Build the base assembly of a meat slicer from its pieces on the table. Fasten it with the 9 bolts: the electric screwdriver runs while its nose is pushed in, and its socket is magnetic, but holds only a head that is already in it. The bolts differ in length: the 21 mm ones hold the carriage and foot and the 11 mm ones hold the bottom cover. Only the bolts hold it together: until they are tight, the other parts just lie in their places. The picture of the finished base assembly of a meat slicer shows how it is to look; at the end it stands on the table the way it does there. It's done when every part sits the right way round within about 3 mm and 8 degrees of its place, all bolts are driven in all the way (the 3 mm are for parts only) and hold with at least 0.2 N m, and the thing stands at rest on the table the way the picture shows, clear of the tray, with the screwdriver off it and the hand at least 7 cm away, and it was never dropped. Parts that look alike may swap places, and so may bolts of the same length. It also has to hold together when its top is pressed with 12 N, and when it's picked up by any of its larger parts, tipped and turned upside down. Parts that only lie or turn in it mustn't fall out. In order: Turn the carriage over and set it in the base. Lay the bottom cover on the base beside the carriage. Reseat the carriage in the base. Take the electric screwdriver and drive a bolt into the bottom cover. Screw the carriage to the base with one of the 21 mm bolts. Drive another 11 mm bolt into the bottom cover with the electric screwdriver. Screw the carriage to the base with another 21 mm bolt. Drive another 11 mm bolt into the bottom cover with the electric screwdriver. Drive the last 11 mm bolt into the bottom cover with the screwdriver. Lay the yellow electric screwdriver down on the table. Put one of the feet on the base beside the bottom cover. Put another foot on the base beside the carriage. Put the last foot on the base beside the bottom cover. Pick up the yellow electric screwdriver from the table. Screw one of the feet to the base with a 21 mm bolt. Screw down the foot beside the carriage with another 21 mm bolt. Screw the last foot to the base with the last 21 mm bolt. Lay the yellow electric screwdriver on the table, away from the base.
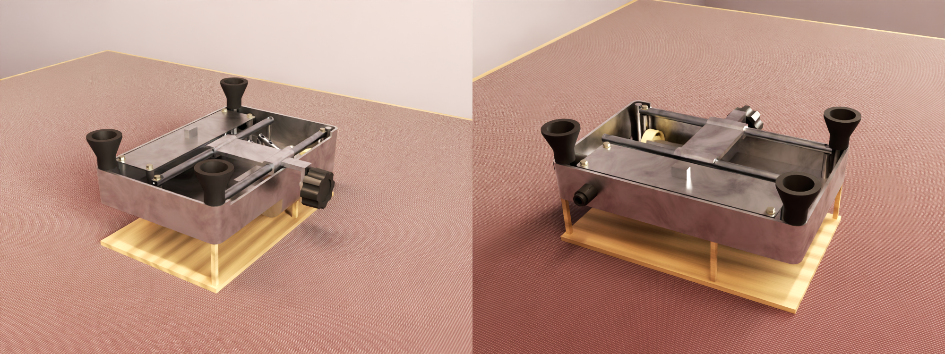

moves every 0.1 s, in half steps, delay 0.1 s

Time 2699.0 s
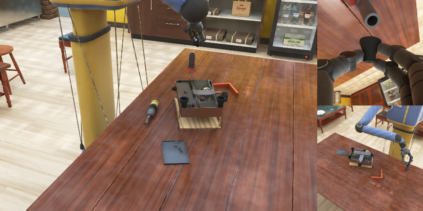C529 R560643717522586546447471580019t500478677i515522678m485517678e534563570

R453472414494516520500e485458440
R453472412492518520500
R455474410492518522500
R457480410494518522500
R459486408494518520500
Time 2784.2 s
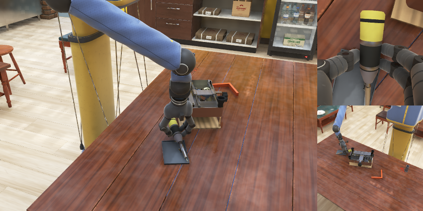C529 R518677514498596529597495525030t500473677i515526678m485526678e428537496

R502496504494494522500
R502496504494494522500e578510511
R504494504494492522500e584498509
R502494504494492522500e586494511
R502496504494494520500e584496513
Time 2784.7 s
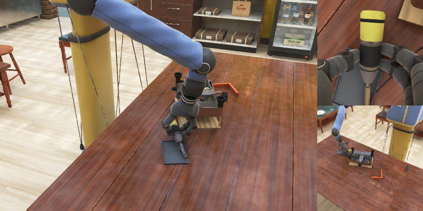C529 R519677514478595523594514531030t500473677i515526678m485526678e445539498

R502494502496496514500
hold
hold
hold
hold
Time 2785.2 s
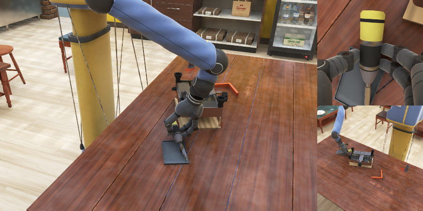C529 R519677514468593520591524533030t500473677i515526678m485526678e455538500

hold
hold
R498494502
hold
hold
hold
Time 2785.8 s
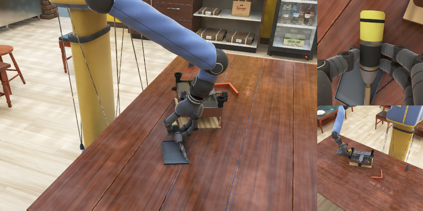C529 R519677514468592520591524534030t500473677i515526678m485526678e456538500

hold
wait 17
Rm500483495
hold
hold
hold
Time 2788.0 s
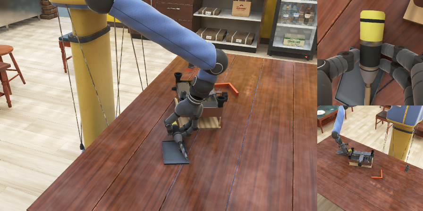C529 R519677514468593520591524534030t500473677i515526678m485526678e455538500

hold
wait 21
R502496500e514494502
hold
hold
hold
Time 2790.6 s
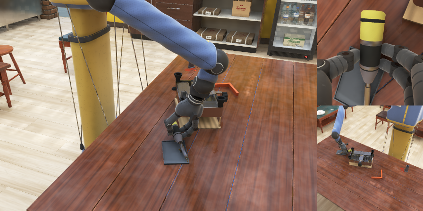C529 R519677514468592520591524534030t500473677i515526678m485526678e457537500

hold
hold
R500494500
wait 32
Rt500522491
hold
hold
hold
Rt500522492
hold
hold
hold
hold
hold
hold
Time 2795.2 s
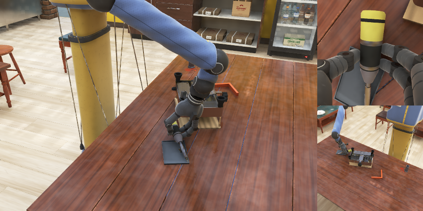C529 R519677514468592520591524534030t500473677i515526678m485526678e457537500

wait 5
R504496506498504498500e508496500
R504498510496508494500
R500496508502510482500
R494494504508510470500
R492494500510510464500
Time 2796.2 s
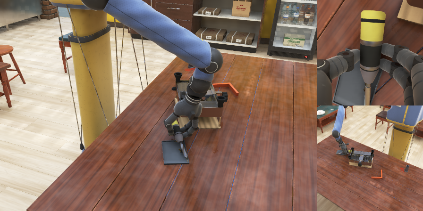C529 R520678515477595522595517528030t500473677i515527678m485527678e452535498

R492494502510512462500e398478483
R494492500510512462500
R494492498510510462500
R494494500510510462500
R494496502510512462500
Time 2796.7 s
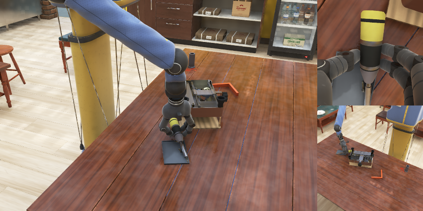C529 R519678515510595530597483519030t500473677i515527678m485527678e425529494

R492496500510512462500
R492496500510510460500
R492496500510510460500
R494496500510512462500
R494496500508512462500
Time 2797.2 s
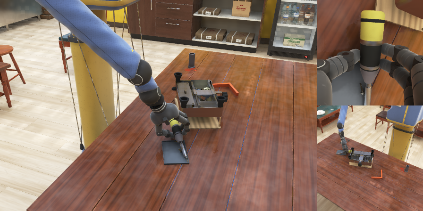C529 R519678515544583535587451507030t500473677i515526678m485527678e406526495

R494496500508510466500
R496496498504506478500
R500494498
R502494498
R500496498500500500500
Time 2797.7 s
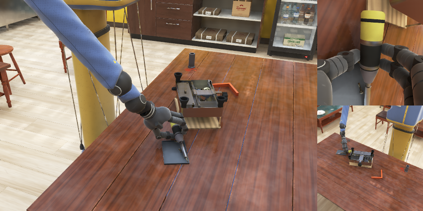C529 R519678514560572535576436500030t500473677i515526678m485526678e400526496

R500494500498498508500
R500492500496496516500
R502492500494494520500
R502494500494494520500
R502492500494494520500
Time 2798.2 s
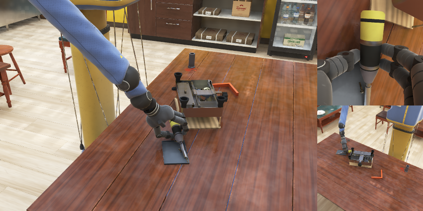C529 R519678514551579535583444504030t500473677i515526678m485526678e401526496

R502492500494494520500
R502492500494494520500
R502492500496494520500e542504496
R502492500496494522500
R504492500494494522500
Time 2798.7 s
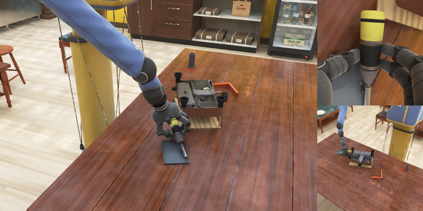C529 R519678514534587534591460511030t500473677i515526678m485526678e408526495

R502496502494494522500
R502494502494494520500
R502494502494494520500
R502494502494494520500
R502492502494494522500
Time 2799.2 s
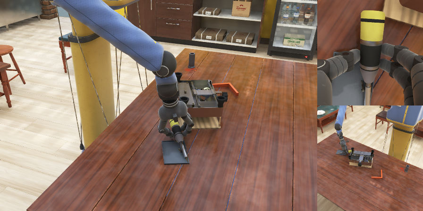C529 R520678514516594531596478517030t500473677i515526678m485526678e418528494

R502492502494494522500
R504494502494494520500
R502494502494492520500m500482494
R502494502494492522500
R504494502494494522500
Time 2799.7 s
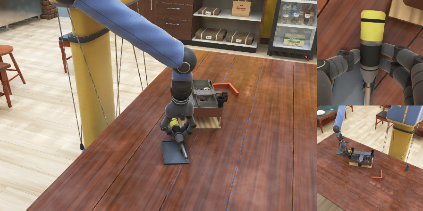C529 R520678514498596527597496523030t500473677i515527678m485526678e431531495

R504494502494494520500e576506507
R502494502494494520500
R504494502494494520500
R502494502494494522500
R500496502494494522500
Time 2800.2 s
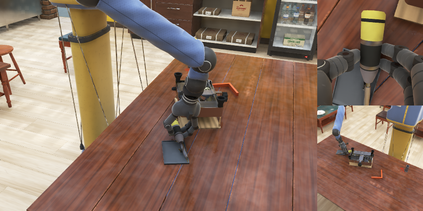C529 R520678514479595523595514527030t500473677i515527678m485526678e447532497

R502496502494494520500e582504519
R502496502494492520500e590492521
R504494502494494518500e584492521
R502494500496496512500
hold
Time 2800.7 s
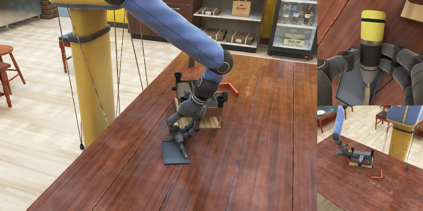C529 R520678514462591517590532531030t500473677i515527678m485526678e466532501

hold
R496494500
hold
hold
hold
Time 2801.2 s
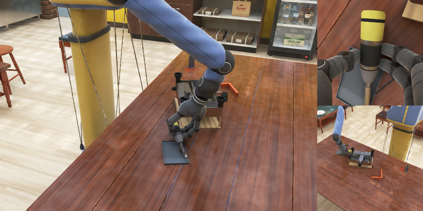C529 R520678514461591517589532531030t500473677i515527678m485526678e468532502

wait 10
Rt500521492
hold
hold
hold
hold
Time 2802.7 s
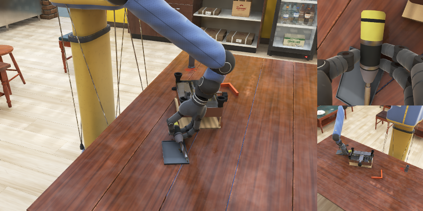C529 R520678514461591517589533531030t500473677i515527678m485526678e468532502

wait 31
R498496502500502492500e488490494
R496498502500504484500
R494496500502506480500
R496494500504506478500
R496492500504506478500
